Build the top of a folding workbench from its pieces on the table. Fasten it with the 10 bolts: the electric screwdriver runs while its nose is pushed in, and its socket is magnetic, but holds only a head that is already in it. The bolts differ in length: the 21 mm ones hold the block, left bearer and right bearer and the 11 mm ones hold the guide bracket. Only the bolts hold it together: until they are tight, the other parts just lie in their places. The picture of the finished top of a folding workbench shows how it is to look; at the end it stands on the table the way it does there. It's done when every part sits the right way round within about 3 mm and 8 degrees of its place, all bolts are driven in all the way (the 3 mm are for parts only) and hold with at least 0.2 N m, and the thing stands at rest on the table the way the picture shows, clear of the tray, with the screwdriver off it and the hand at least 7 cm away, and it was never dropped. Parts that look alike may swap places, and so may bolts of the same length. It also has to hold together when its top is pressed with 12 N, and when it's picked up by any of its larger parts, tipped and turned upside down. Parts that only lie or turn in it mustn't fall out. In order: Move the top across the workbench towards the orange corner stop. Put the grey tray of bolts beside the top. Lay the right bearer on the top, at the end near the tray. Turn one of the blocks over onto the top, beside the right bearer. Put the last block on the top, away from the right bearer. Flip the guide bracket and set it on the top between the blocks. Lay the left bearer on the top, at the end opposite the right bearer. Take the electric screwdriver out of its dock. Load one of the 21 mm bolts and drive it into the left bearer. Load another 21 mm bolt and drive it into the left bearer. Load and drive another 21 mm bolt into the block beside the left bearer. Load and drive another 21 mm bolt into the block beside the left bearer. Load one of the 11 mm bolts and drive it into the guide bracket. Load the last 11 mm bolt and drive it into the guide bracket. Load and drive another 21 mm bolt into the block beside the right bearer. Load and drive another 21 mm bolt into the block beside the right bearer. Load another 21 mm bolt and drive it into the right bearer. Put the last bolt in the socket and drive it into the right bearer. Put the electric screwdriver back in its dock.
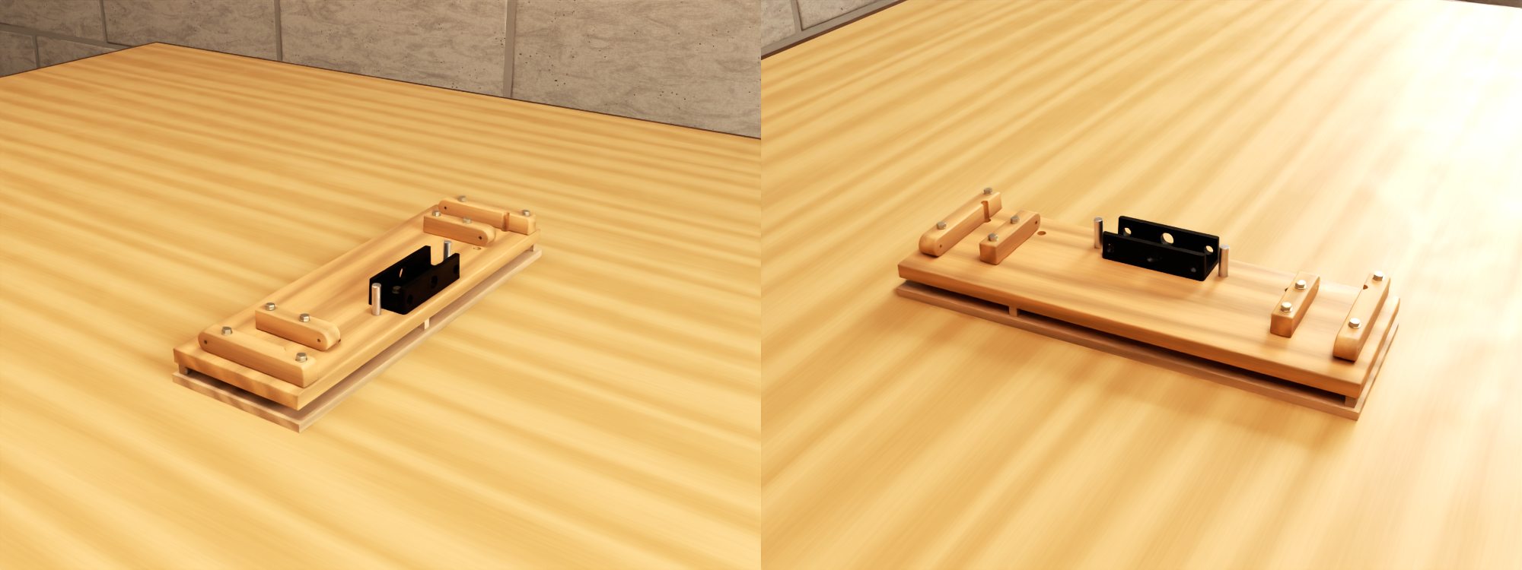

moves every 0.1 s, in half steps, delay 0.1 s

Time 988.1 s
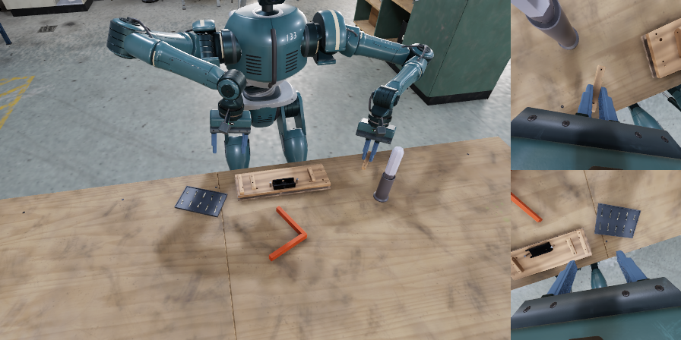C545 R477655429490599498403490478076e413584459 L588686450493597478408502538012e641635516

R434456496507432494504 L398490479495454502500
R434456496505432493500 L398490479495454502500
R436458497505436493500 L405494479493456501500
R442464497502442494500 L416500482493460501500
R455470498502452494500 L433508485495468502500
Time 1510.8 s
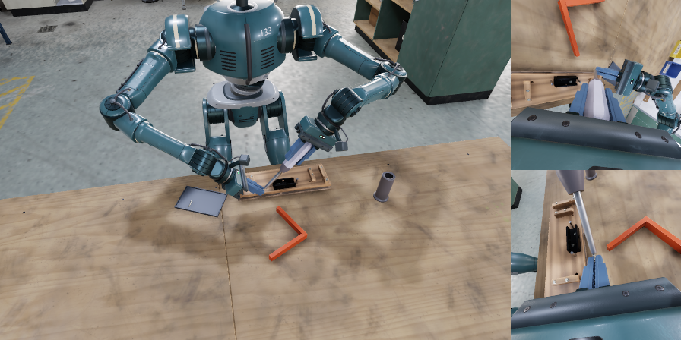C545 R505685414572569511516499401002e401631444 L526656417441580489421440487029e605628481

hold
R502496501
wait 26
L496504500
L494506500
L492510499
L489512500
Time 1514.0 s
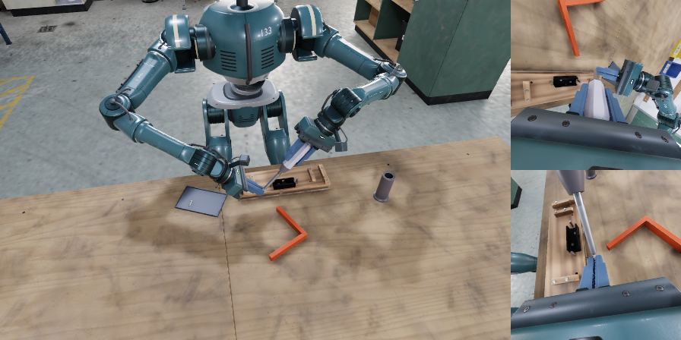C545 R505686414572569511516499401002e401631444 L526657417441580489421440487029e604628481

L489512500
L489512500
L491510501
L494506500
L496500500
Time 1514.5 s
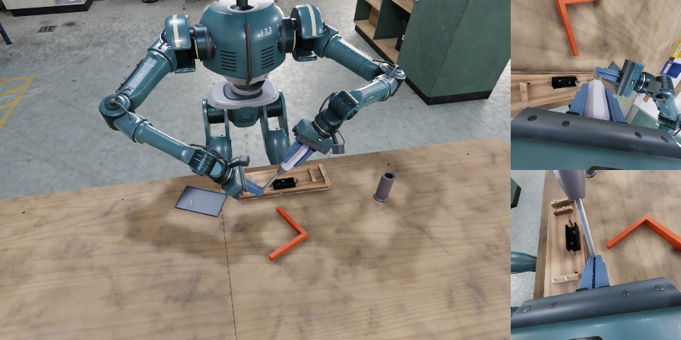C545 R505686414572569511516499401000e401631444 L524658417441580489421440486029e604629480

L500496500
L500494500
L502494501
hold
hold
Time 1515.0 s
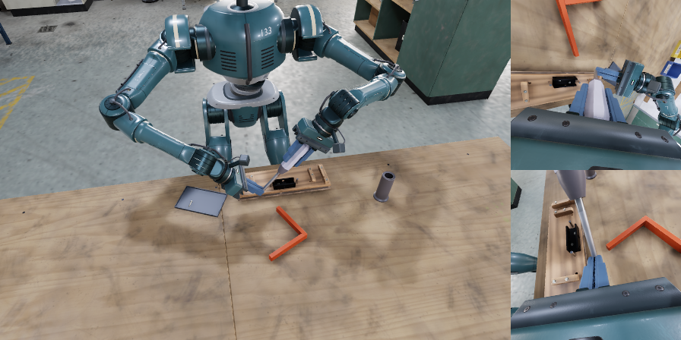C545 R505685414572569511516499401002e401631444 L525657417442580490421441486029e604628480

hold
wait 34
R502500501501500498515
R502500501501500498511
hold
L498498499
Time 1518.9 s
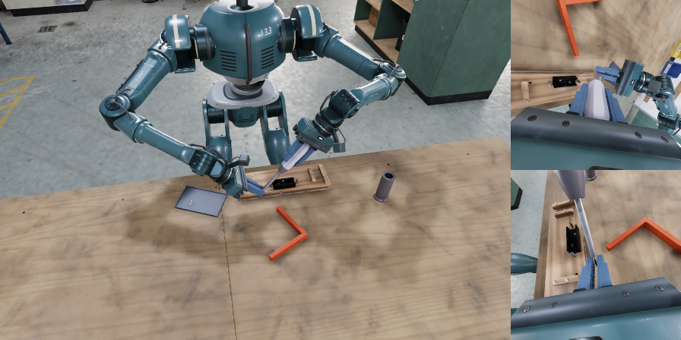C545 R506685414572568511516499401013e401632444 L525657417441580490421440487029e604628480

L500496500
R496498500 L502494501
R492494499 L506492500
R486488498 L508488501
R482484497 L510486502
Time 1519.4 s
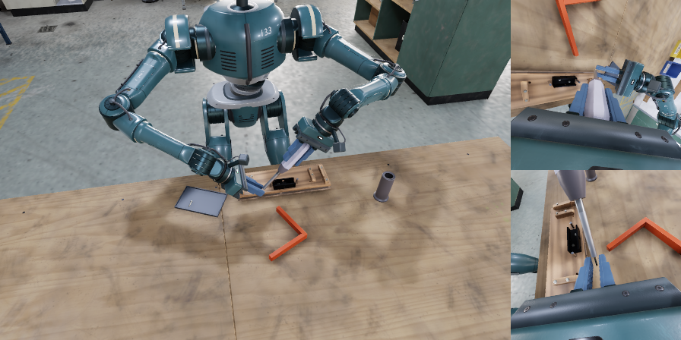C545 R505684414573568511516499401013e400631445 L525656417441580489421440487029e604628481

R484484497 L507486503
R487486499500498500496 L507490503
R488494503498500499500 L497492501502500494500
R488498512499504497500 L486494503504500486500
R482504532499510493500 L463492506505500474500
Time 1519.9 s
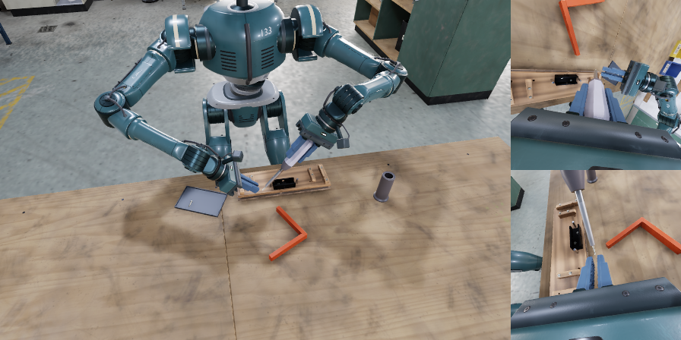C545 R501681414573568510516498401007e396630446 L526654418443582490419443486029e604626479

R474508546498514490492 L447490508506500461500
R464512561498516488500 L429484509508500451500
R459512567500516489500 L418482509508500449500
R459516565504514491500 L410480508506500455500
R467522558505510493500 L409480510506500461500
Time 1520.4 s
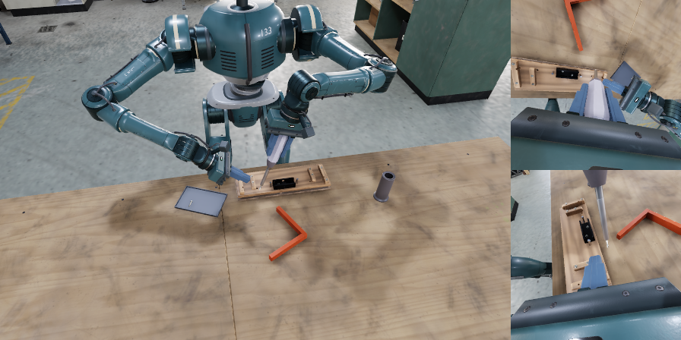C545 R493683428579561500503497400000e381630458 L509651420479598496404479483029e580612460

R478526541503508497500 L416484510505500472500
R489528526 L426492510503500482500
R495524511501502498500 L445502507500500489500
R498520504 L461510505500500494500
R500510500 L480516502
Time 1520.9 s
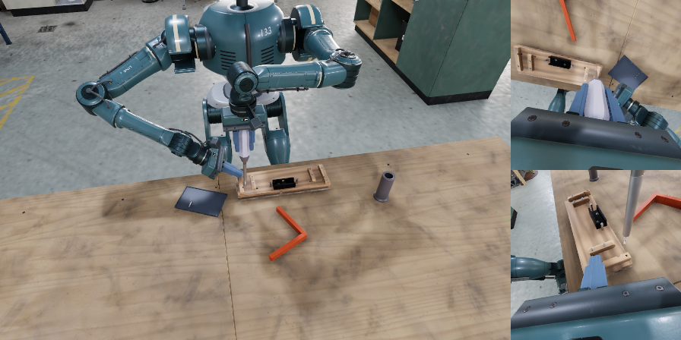C545 R488690436581559497497499400000e378632463 L490649422500600499401499483029e557606454

R500506500 L491518501
L500512500
L500506500
hold
hold
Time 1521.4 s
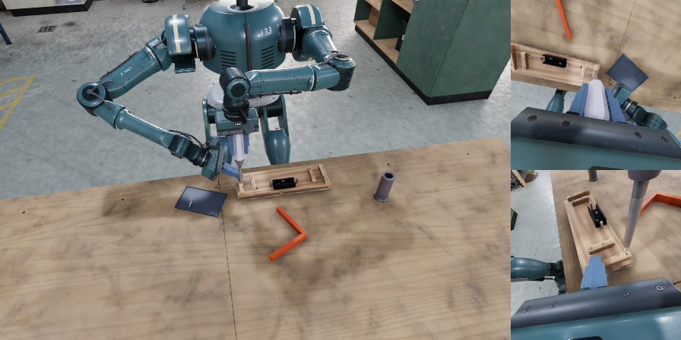C545 R488690436581558497497499400000e378632463 L488653422500600500401500483029e557608454

hold
hold
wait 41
L501500498
L502500496
L502502494
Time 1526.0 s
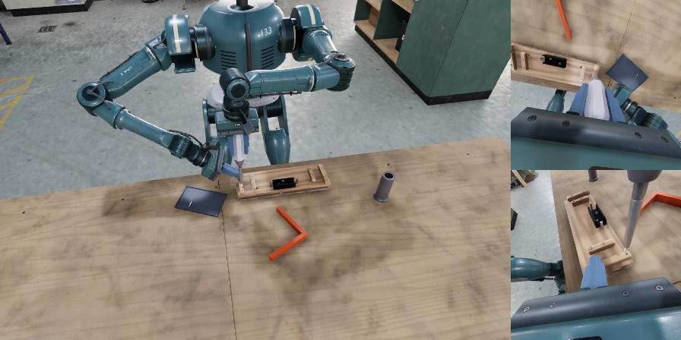C545 R488690436581558497497499400000e378632463 L489653422500600500401500483029e557608454

L502502494
L502504496
L501506498
L501506498
L498506499
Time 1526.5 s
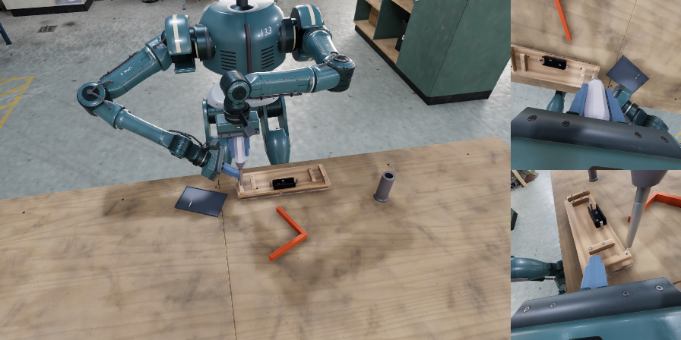C545 R488690436581558497497499400000e378632463 L489654421500600500401500483029e557608454

L498506499
L500506500
hold
L500502500
L500502500
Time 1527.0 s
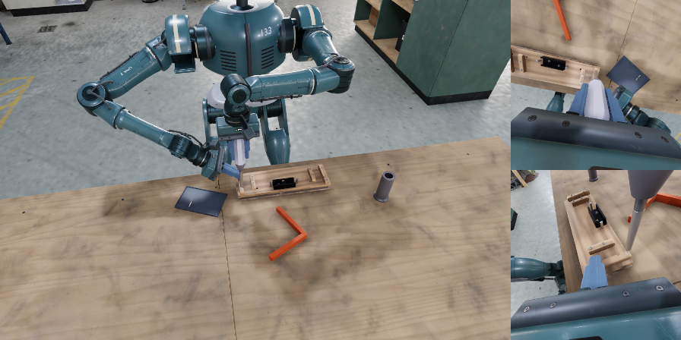C545 R488690436581558497497499400000e378632463 L489656421500600500401500483029e557609454

hold
hold
hold
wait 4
L500502500
L500504500
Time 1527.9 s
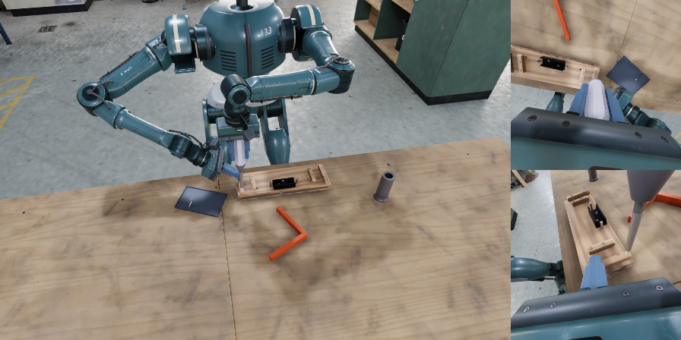C545 R488690436581558497497499400000e378632463 L489657421500600499401500483029e557610454

L500506500
L500506500
L500508500
L500508500
L502506501
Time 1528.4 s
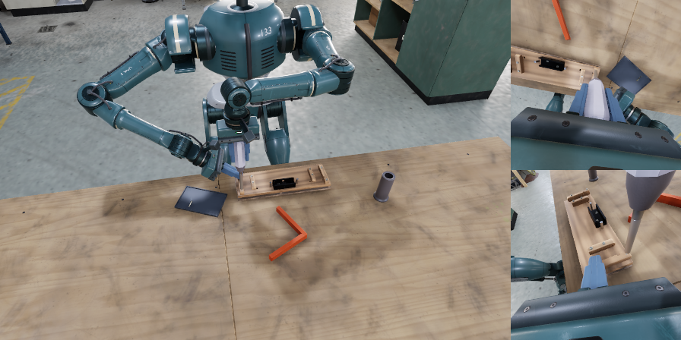C545 R488690436581558497497499400000e378632463 L489659421500600499401500483029e557611454

L502506501
L500508500
L500508500
L500508500
L502508501
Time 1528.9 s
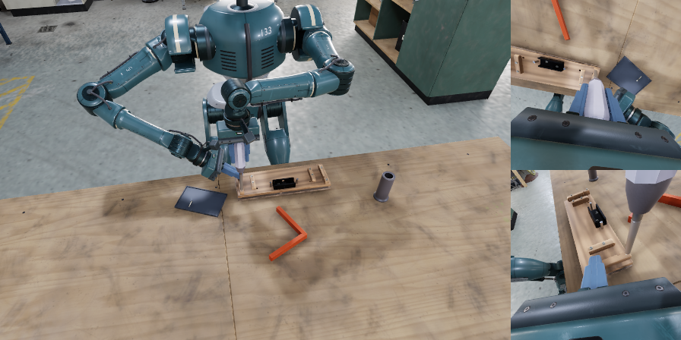C545 R488690436581558497497499400000e378632463 L489659421500600499401499483029e557611454

L502510501
hold
L500508500
L500508500
hold
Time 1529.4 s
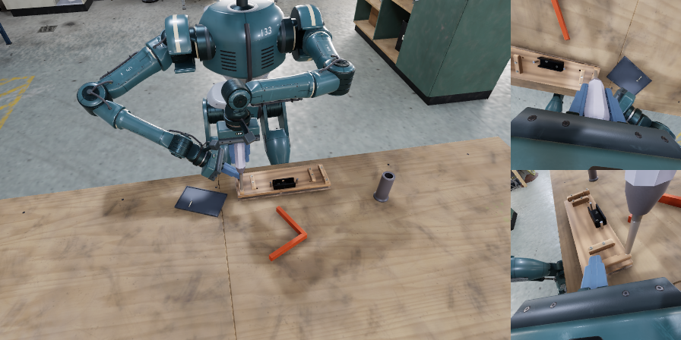C545 R488690436581558497497499400000e378632463 L489659421499600499401499483029e557611454

L500510500
hold
hold
hold
hold
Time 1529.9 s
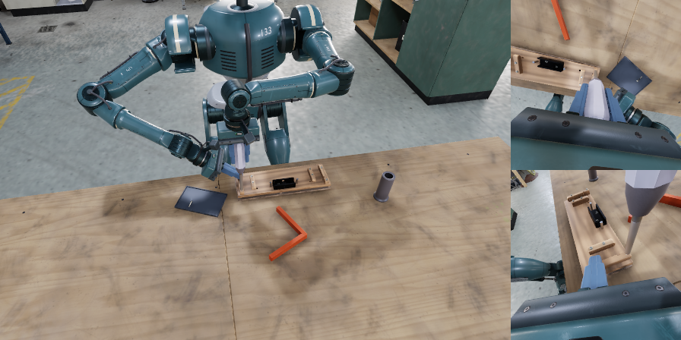C545 R488690436581558497497499400000e378632463 L489660421500600499401499483029e557611454

L502510501
hold
hold
hold
hold
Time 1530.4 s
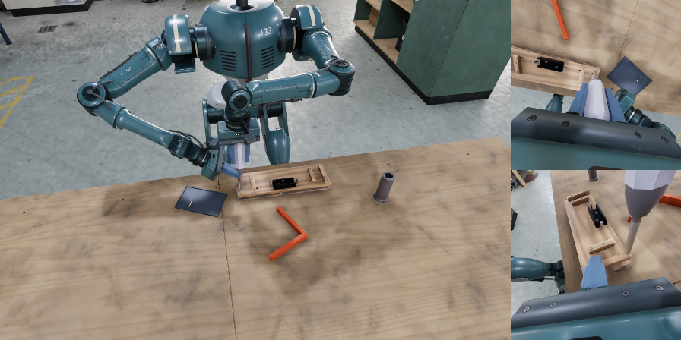C545 R488690436581558497497499400000e378632463 L489660421499600499401499483029e557611454

L500510500
hold
hold
hold
hold
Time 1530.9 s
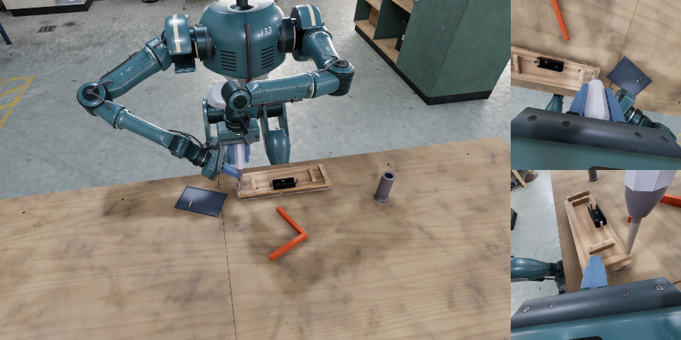C545 R488690436581558497497499400000e378632463 L489660421499600499401499483029e557611454

hold
L500510500
hold
hold
hold
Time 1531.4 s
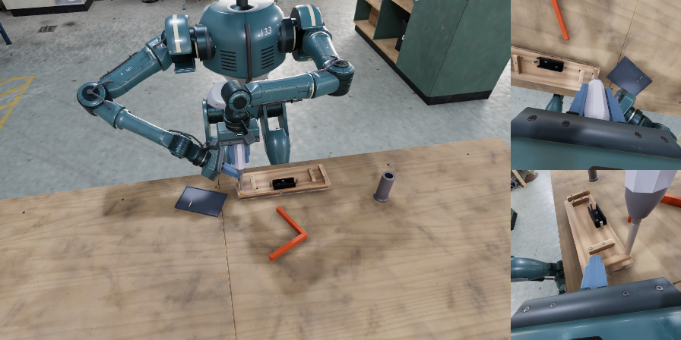C545 R488690436581558497497499400000e378632463 L489660421500600499401499483029e557612454

hold
L502510501
hold
hold
hold
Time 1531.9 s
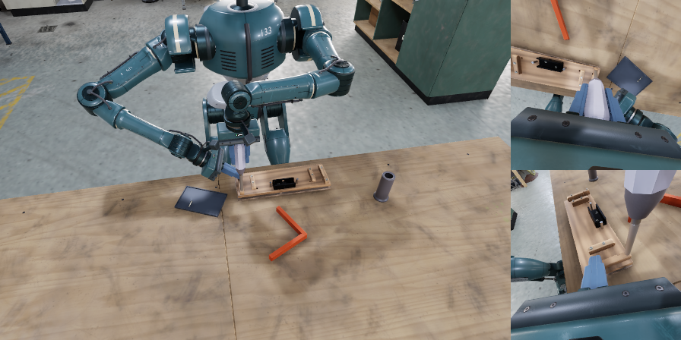C545 R488690436581558497497499400000e378632463 L489661421499600499401499483029e557612454

hold
hold
L500510500
hold
hold
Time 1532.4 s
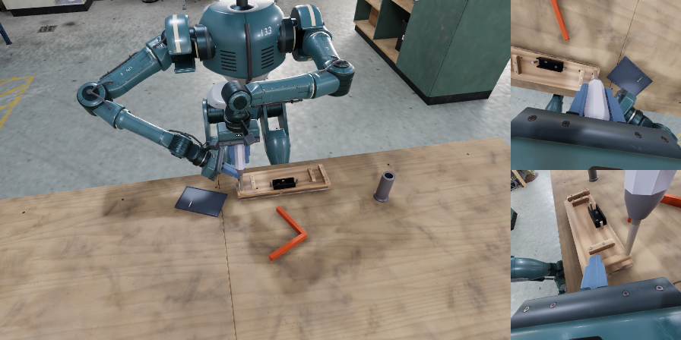C545 R488690436581558497497499400000e378632463 L489661421499600499401499483029e557612454

hold
hold
hold
L502510501
hold
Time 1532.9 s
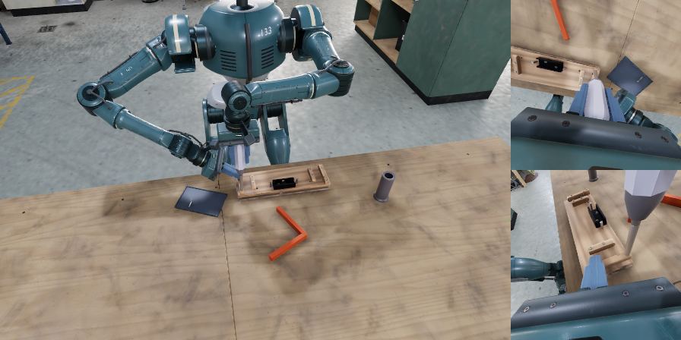C545 R488690436581558497497499400000e378632463 L489661421499600499401499483029e557612454

hold
hold
hold
hold
L500510500
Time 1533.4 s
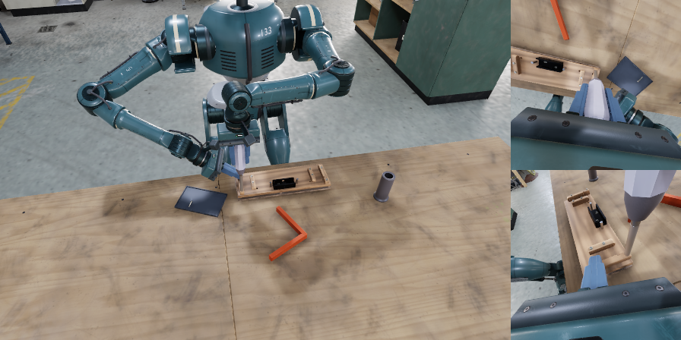C545 R488690436581558497497499400000e378632463 L489661421499600499401499483029e557612454

hold
hold
hold
hold
hold
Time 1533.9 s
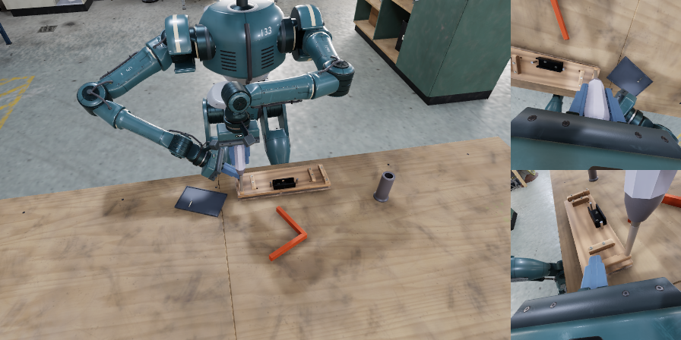C545 R488690436581558497497499400000e378632463 L489661421500600499401499483029e557612454

hold
Le502480501
hold
hold
hold
